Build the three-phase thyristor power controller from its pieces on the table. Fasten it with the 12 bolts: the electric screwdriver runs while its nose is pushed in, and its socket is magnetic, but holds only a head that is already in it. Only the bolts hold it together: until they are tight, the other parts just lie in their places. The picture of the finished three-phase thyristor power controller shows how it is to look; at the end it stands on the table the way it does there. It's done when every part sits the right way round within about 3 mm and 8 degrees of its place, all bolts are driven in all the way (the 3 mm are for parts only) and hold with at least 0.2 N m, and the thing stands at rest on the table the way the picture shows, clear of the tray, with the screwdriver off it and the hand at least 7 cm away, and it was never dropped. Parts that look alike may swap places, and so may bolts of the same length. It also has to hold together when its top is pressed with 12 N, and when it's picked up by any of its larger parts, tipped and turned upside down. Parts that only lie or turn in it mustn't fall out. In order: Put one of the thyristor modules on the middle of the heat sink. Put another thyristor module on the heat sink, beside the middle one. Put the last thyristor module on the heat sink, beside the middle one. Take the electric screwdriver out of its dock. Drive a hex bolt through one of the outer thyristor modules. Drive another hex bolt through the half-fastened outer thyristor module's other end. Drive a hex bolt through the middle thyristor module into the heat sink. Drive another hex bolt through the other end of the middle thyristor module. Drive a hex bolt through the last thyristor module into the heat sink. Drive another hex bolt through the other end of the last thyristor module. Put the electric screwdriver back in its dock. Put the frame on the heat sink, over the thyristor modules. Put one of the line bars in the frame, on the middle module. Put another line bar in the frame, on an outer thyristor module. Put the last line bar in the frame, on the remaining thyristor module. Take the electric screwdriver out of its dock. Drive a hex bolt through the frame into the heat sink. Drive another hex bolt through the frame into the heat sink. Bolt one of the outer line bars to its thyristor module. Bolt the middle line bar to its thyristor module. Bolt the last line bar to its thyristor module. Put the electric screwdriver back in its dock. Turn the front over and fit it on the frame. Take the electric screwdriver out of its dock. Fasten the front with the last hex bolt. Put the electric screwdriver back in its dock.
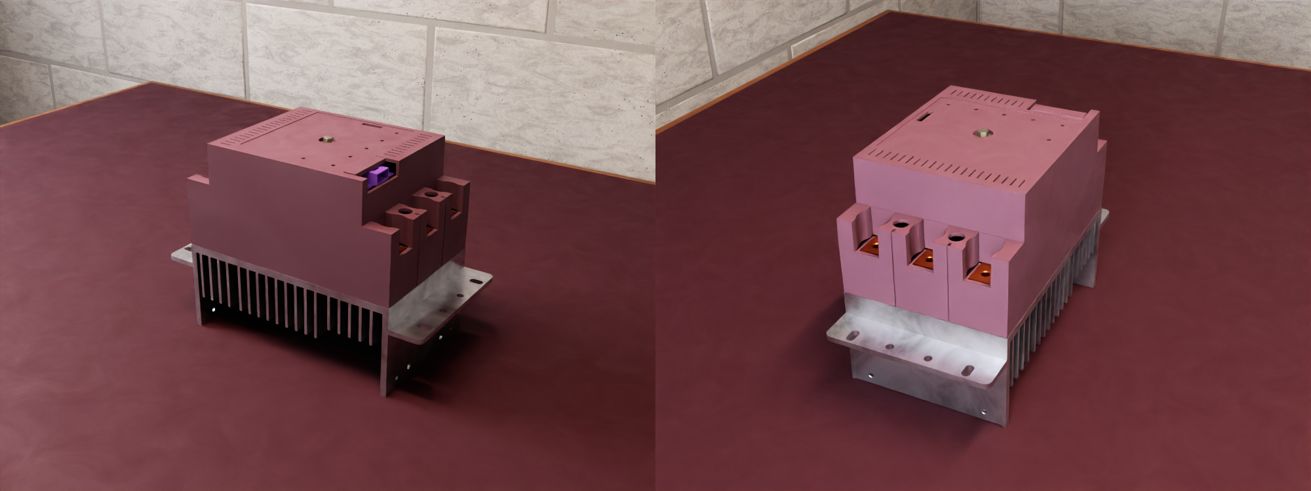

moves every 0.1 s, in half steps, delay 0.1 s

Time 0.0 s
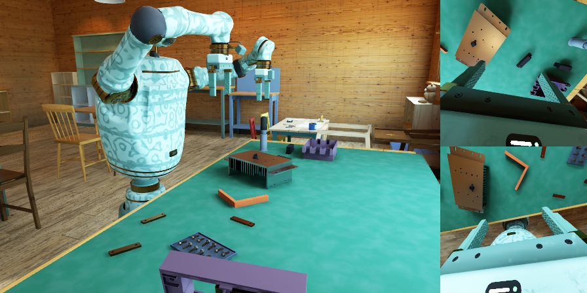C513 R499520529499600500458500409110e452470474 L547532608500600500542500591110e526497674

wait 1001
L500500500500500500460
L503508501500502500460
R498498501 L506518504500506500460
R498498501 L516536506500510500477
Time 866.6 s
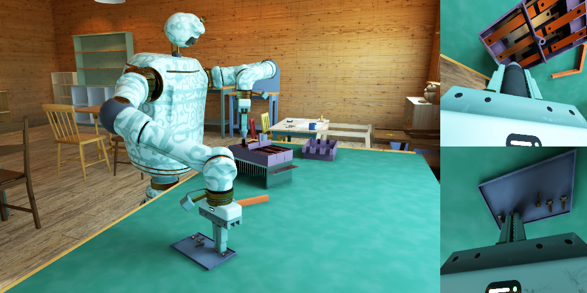C513 R496609432501600501437500577004e433526454 L523560579498600500492500400036e558499643

R502480504501496497500 L502496499
R506470515501486493500 L502480499
R513464529503474488500 L502464499
R523464549505458481500 L501448497
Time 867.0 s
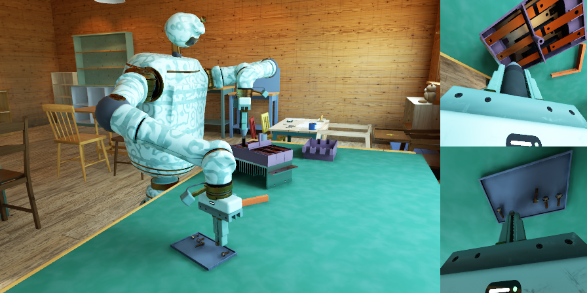C513 R498604434505600502431502572004e431524454 L524558579498600500492500400036e558498643

R529468564503444472500 L500442496500498500500
R533472571501436467500 L504440483500492500500
R532474575499434463500 L508442468500486500500
R534474579496434460500 L514442451500482500500
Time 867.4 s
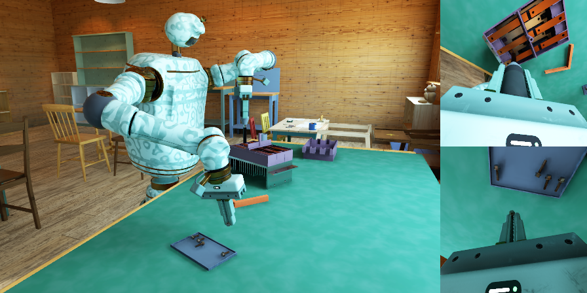C513 R504597448524597509409519536004e423522453 L525545576499600500496500400036e556489643

R535474581491436458500 L519446437499476498500
R534474579486436456500 L522456430499472498500
R532474580483438455500 L524470424499472498500
R532472580478442455500 L524484420499472498500
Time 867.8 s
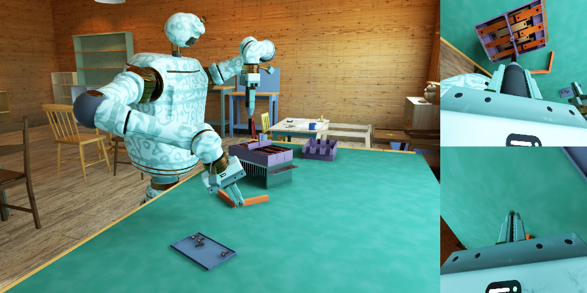C513 R512591465547587517414549488004e417522454 L529535562499600500515500401036e552480632

R534470579473444453500 L524494418497472499500
R533470577471446452500 L525498415497472499500
R531470578468450451500 L525502417497472499500
R530470576465454450500 L523506423497474499500
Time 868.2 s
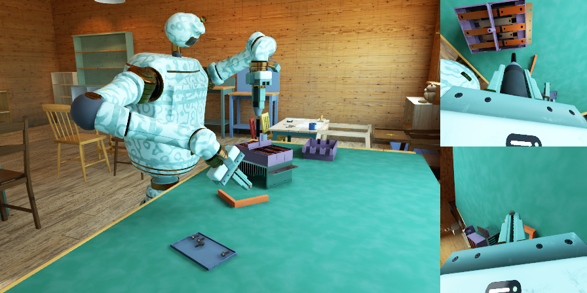C513 R519585482566571524449566445004e415523455 L534534543499600500536500407036e548478617

R531468578463456449500 L519508433499478498500
R532468580460460447500 L514506452499484498500
R533468582457464446500e518550507 L509502470497490499500
R531466578455468445500 L503500488
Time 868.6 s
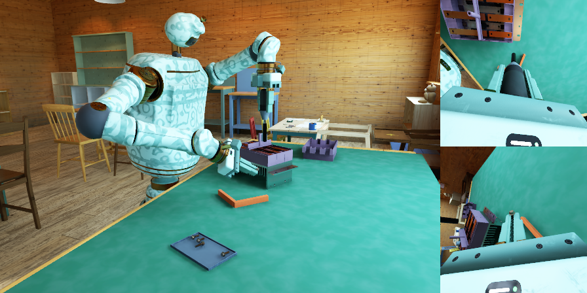C513 R527579499581550530497555416004e417529456 L538535530500600500549500413036e543480603

R530466576452474444500
R530470570454480448500
R529474564461484454500
R533484551470490465500
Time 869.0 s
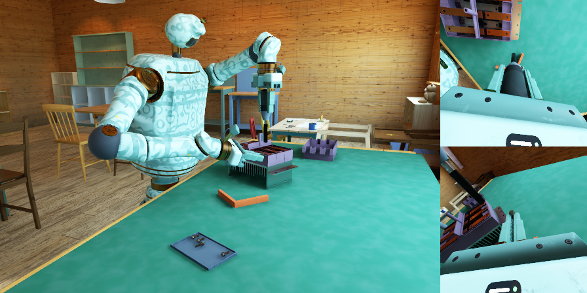C513 R534572515591527533529517406004e422544460 L538535529500600499550499413036e542481602

R534492538479496476500
R525496522489498489500
R516500513
R509502505500500500500
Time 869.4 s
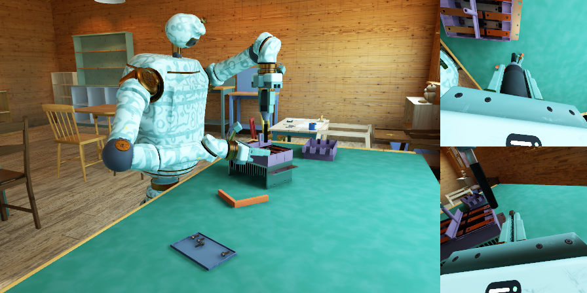C513 R541570522593518533534499406004e428555466 L538535529500600499550499413036e542481602

hold
hold
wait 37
L500498500500498500500
L502498495500494500500
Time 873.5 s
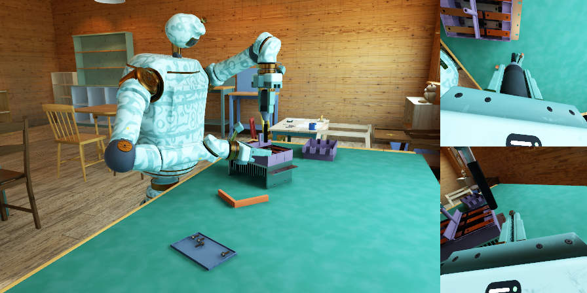C513 R542571523593518533534500406004e429555466 L538536529500600499550499413036e542481602

L503500488500488500500
L507504480500478500500
L509504475500472500500
L508504477500474500500
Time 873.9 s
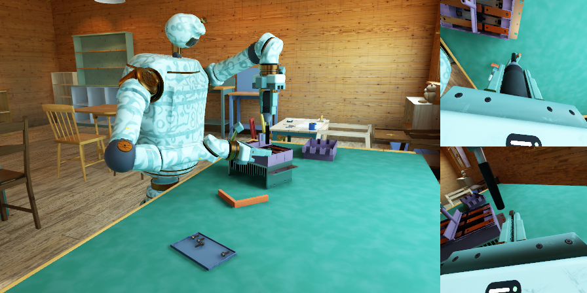C513 R542571523593518533533500406004e429555466 L540537526500600499561500421036e541482599

L504504483500480500500
L501504491e501514491
R498496501e501498497 L499502498500496500500
L501500502
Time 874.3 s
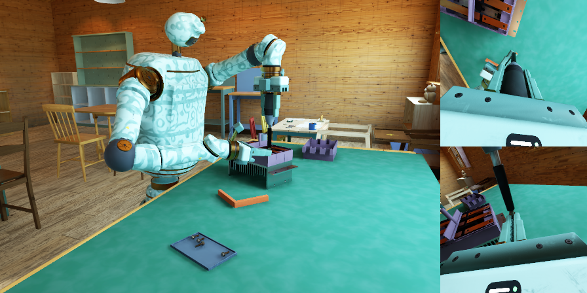C513 R542570522593518533534500406004e429555466 L540538522499600499570500428036e539484595

hold
R500496500
L496498502
hold
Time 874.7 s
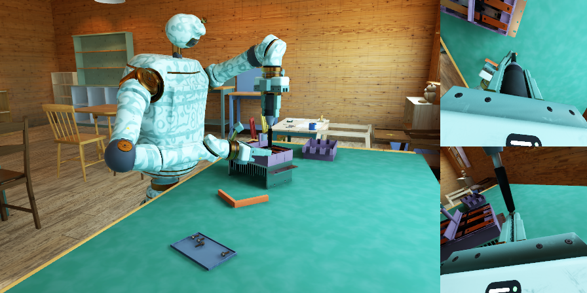C513 R541570523593518533534500406004e429555466 L541538522499600499570500429036e539485595

hold
hold
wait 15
L499498503
L496500502
